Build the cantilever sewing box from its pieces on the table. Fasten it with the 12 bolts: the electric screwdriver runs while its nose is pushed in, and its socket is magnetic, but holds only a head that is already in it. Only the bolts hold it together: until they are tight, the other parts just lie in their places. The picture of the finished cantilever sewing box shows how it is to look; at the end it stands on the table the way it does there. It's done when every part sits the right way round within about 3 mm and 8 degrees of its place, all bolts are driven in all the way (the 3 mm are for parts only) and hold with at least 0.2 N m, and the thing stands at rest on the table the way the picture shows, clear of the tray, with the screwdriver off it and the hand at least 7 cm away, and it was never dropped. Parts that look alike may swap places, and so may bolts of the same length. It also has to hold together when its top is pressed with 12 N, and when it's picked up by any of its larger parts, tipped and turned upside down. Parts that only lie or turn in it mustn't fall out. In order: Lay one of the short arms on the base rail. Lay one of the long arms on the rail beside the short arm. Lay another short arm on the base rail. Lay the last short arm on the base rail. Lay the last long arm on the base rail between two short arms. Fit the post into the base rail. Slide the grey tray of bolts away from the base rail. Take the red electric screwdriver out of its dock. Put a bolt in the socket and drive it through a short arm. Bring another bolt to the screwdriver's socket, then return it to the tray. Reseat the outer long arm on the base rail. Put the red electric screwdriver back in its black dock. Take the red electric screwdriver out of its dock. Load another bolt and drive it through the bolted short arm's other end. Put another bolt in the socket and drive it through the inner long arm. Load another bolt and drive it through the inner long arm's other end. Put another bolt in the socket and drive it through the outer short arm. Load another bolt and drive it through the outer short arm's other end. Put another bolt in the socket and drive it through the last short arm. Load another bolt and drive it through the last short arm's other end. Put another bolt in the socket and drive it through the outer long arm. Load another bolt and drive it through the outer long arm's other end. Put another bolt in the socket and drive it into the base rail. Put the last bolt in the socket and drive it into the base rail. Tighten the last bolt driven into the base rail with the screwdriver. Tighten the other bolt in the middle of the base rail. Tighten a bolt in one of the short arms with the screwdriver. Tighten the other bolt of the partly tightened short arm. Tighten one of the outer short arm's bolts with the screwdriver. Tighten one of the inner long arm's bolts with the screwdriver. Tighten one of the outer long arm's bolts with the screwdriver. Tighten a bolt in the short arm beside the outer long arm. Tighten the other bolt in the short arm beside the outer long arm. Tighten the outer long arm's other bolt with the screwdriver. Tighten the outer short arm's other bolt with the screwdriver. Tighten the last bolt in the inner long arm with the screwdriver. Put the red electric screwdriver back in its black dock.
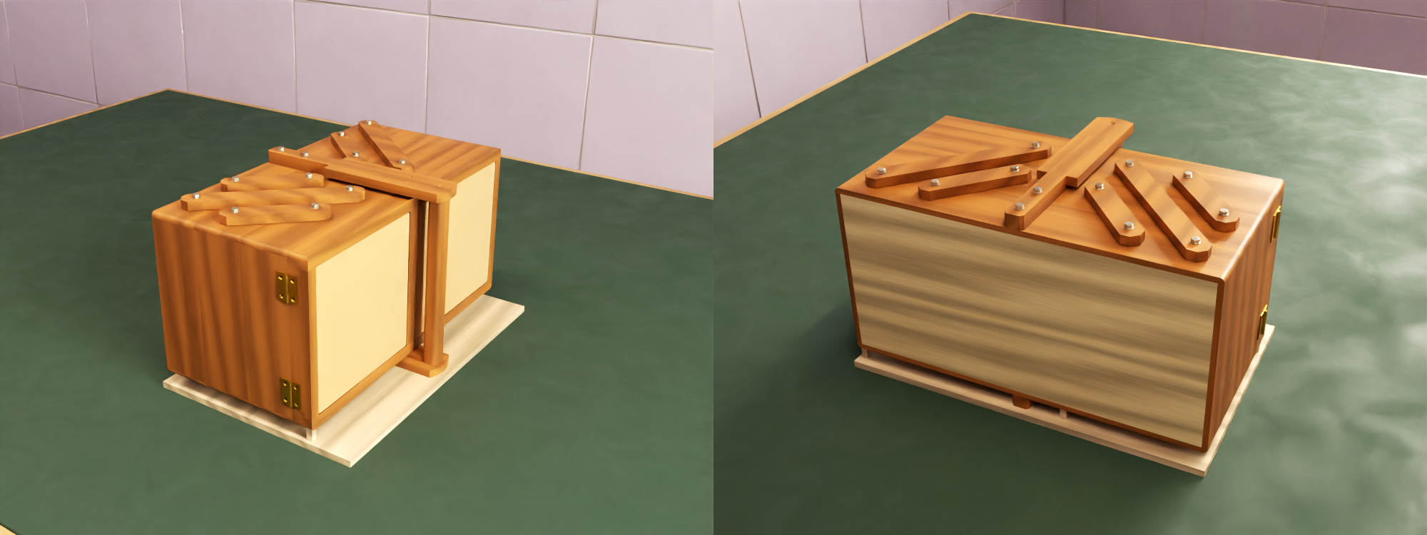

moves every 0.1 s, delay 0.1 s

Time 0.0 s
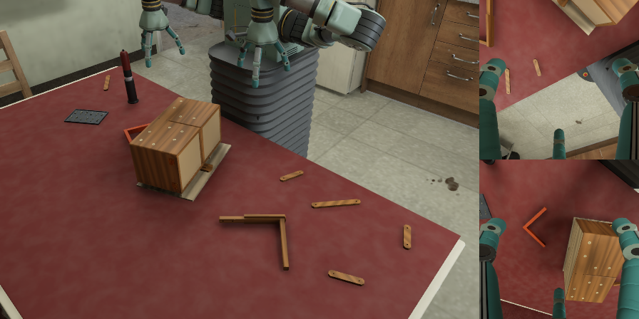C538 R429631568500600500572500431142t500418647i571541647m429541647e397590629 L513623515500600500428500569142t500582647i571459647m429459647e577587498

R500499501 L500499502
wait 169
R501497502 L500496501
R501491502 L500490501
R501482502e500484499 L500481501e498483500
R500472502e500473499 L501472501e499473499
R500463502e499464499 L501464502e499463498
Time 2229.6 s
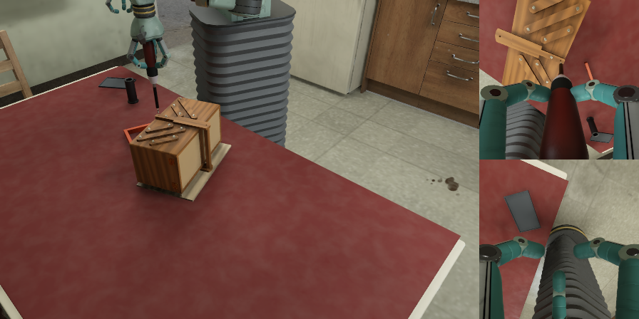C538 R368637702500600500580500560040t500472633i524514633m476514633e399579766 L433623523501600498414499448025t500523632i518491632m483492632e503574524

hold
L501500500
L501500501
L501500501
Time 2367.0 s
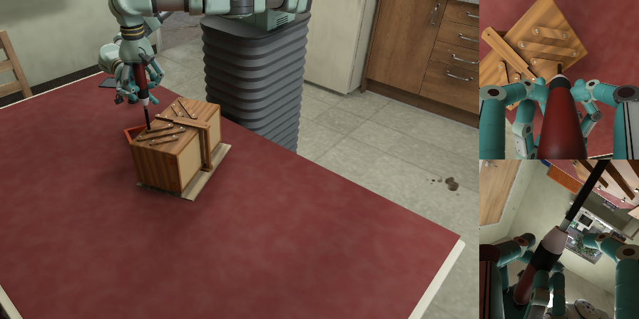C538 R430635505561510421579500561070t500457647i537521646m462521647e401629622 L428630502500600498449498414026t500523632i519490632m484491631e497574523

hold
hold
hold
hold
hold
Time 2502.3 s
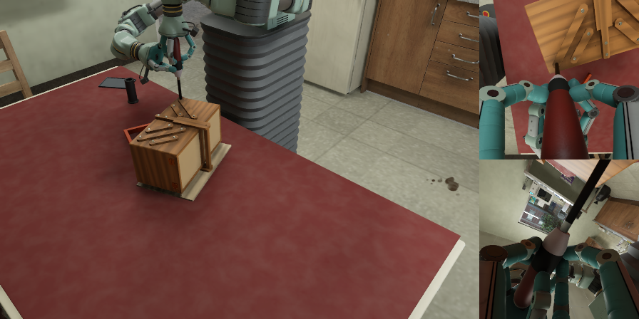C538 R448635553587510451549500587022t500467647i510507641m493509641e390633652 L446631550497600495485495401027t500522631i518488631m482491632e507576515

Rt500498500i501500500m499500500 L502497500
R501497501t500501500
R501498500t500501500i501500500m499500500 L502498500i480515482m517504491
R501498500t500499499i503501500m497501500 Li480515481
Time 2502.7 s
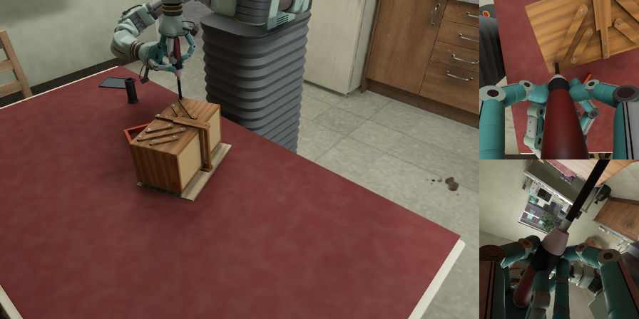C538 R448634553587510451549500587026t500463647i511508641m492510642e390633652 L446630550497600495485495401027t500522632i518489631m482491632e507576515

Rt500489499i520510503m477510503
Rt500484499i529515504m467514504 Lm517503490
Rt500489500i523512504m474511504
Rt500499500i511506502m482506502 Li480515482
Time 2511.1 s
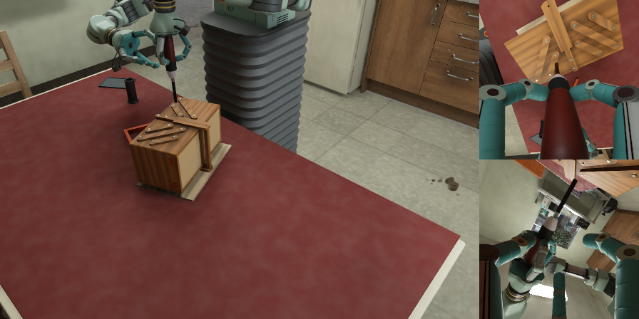C538 R428624544579518441560500580070t500457646i537522646m463522646e386621651 L446620524498600497470497405026t500522632i520490632m484490632e516569513

R522490438500513502500 L510492430500512500500t501486490
R524490438499513501500 L512491430499512501500t501486490m514506491
R525489437498513500500 L515491431499512501500t501486490
R527488438498514498500 L519492431499512501500
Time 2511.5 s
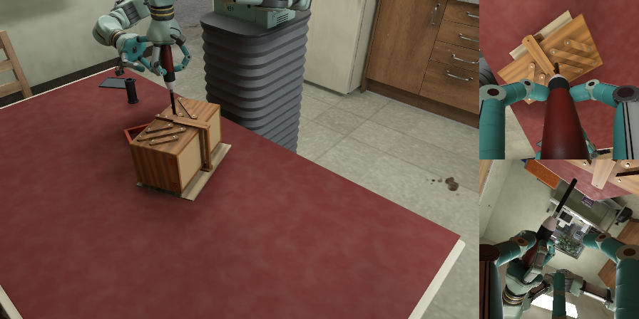C538 R433622525570519432570501572070t500457646i537522646m463522646e389619637 L448619502497600498458497409026t500522632i520490632m484490632e519567512

R528488439497514497500 L523492433499512501500
R528488442496513496500 L525492435499512501500i478515480
R527488447496512496500 L524492441498511501500
R522490458496509497500 L520492454498509501500
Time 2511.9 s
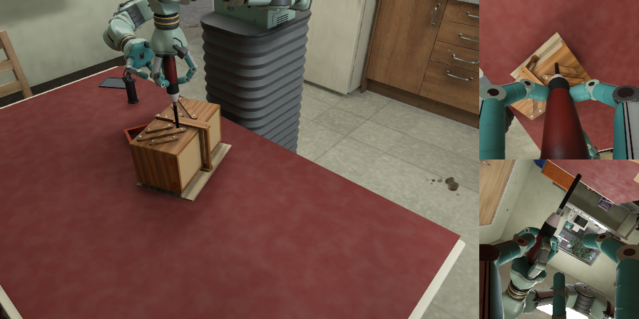C538 R441619506561515422578501562070t500457646i537522646m463522646e396618623 L453617482496600499447497415026t500523632i520490632m484490632e521566512

R516492471497507498500 L515493468t501485490
R509495484 L509495483499504500500t501485490
R505496494 Lt501485490i478514481m514507491
Lt501485490
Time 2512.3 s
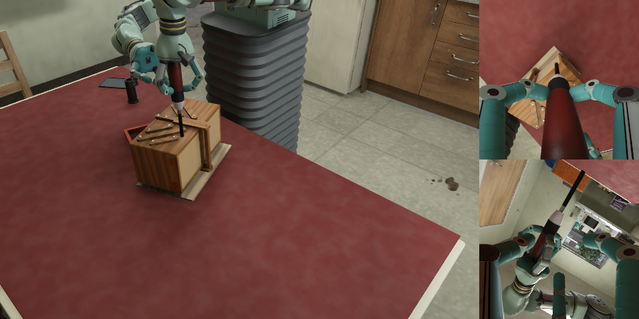C538 R445617495556512418583501556070t500457646i537522646m463522646e402617614 L458616471495600498442496419026t500522632i520490632m484489632e519566512

Li477514480m514507490
Lt501485490
Lt501485490
Lt501485490
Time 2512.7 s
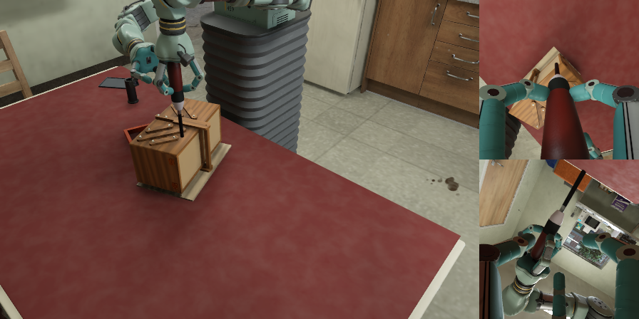C538 R445617495556512418583501556070t500457646i537522646m463522646e402617613 L458616470496600498441496419026t500522632i519490632m484490632e519566513

Lt501485490m514508490
R500498503 L501497503
Lt501485490
Lt501485490 B499503500
Lt501485490 B495514500
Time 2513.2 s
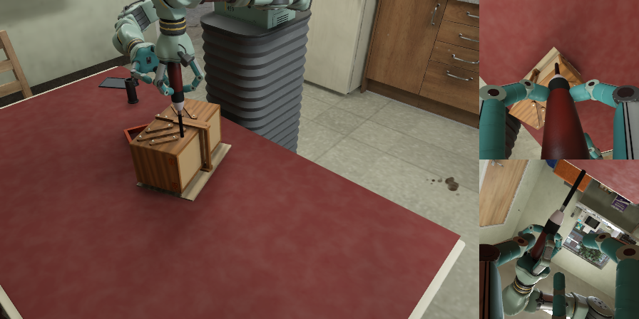C538 R445617495556512418583501556070t500457646i537522646m463522646e402617613 L458616470496600498441496419026t500522632i519490632m483490632e519566513

B489529500
B485540500
Lt501485489 B484543500
Lt501485489 B487536500
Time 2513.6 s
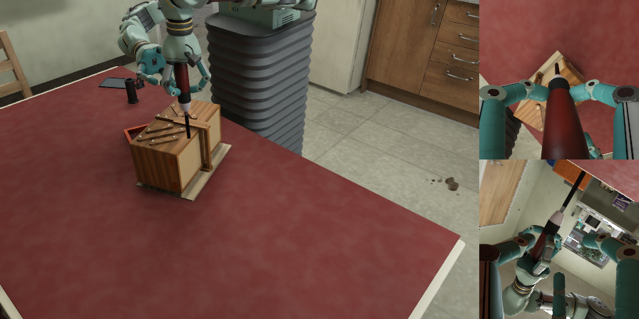C538 R452617492556511418583500556070t500457646i537522646m463522646e411617610 L465615467496600497441496419026t500522632i519490632m483490632e528565509

Lt501485489 B492522500
B497507495
Lt501485489 B500500480
Lt501485489m514508490 B501498461
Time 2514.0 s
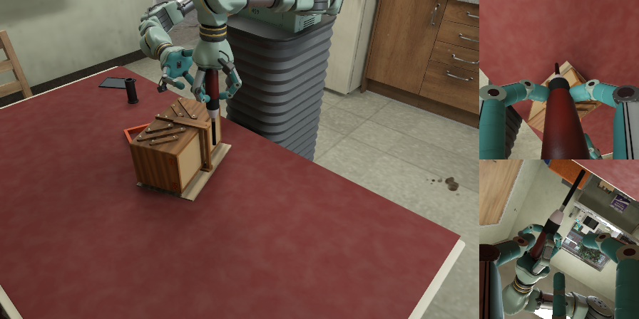C538 R467617486555512418583501556070t500457646i537522646m463522646e421617606 L479616461495600498442495419026t500523632i519490632m483490632e537566505

Lt501485489 B501499444
Lt501485489 B500500436
Lt501485489 B499501434
Lt501485489 B499501441
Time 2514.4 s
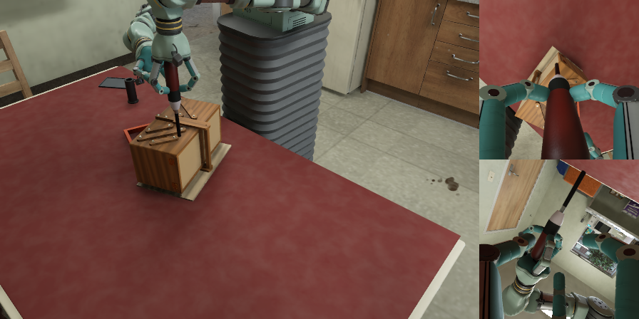C538 R444617499544511411590500544070t500457646i537522646m463522646e418617622 L452616473496600498431496428026t500523632i519490632m483490632e520566506

Lt501485489 B500500454
Lt501485489 B501500472
Lt501485489
Lt501485489
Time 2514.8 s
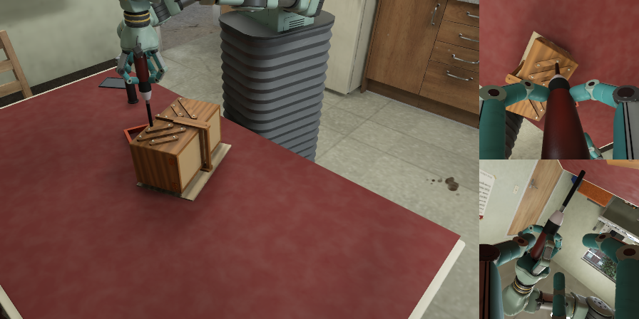C538 R428617512531511406595501532070t500457646i537522646m463522646e418617637 L433615485495600499422496438026t500523632i519490632m483490632e503566509

Lt501485489
Lt501485489
Lt501485489
Lt501485489m514508490
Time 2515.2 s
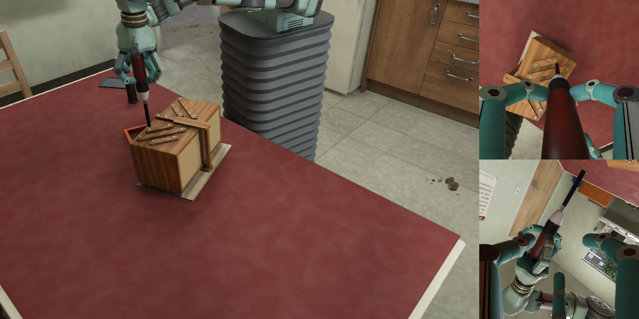C538 R428617512531512406595501532070t500457646i537522646m463522646e418617637 L433616484495600499422496438026t500523632i519490632m483490632e503566509

Lt501485489
Lt501485489
Lt501485489
Lt501485489
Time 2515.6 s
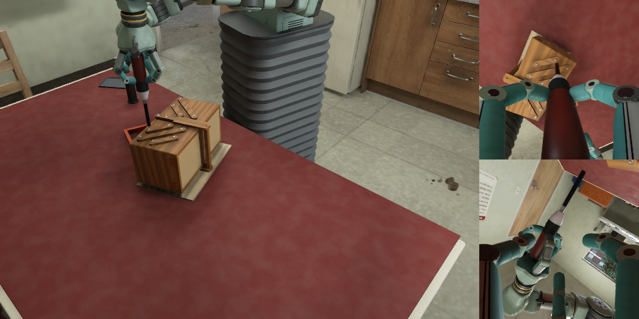C538 R427617512531511406595501531070t500457646i537522646m463522646e418617637 L433616485495600499422496438026t500523632i519490632m483490632e503566509

Lt501485489
Lt501485489
Lt501485489
Lt501485489
Lt501485489
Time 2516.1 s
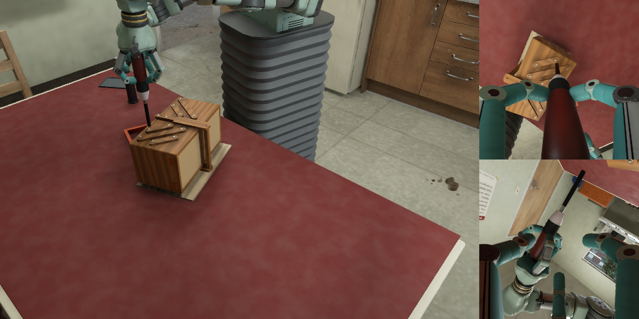C538 R428617512531512406595501532070t500457646i537522646m463522646e418617637 L433616484495600499422496438026t500523632i519490632m483490632e503566509

Lt501485489
Lt501485489
Lt501485489
Lt501485489
Lt501485489m514509490
Lt501485489
Lt501485489
Lt501485489i478514480
Lt501485489
